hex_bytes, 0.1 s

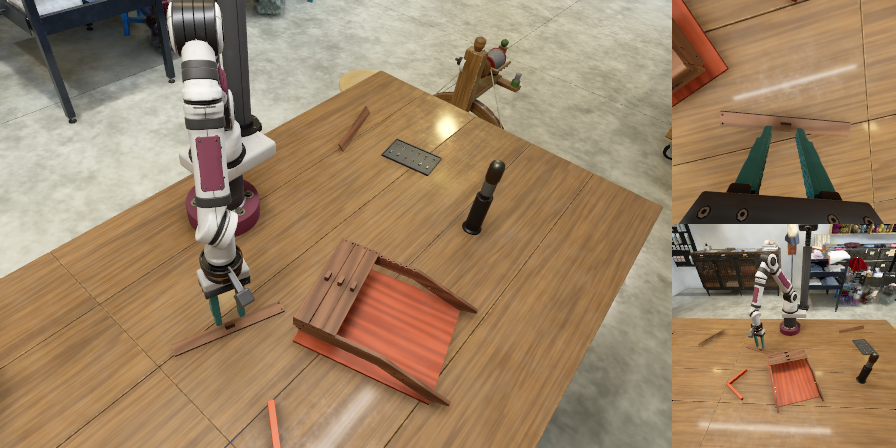R -137 784 499, 0 100 0, -87 0 -49, 34. Camera 829, 6 72 69, 100 -8 0

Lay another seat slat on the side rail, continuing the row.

800800800800800800933
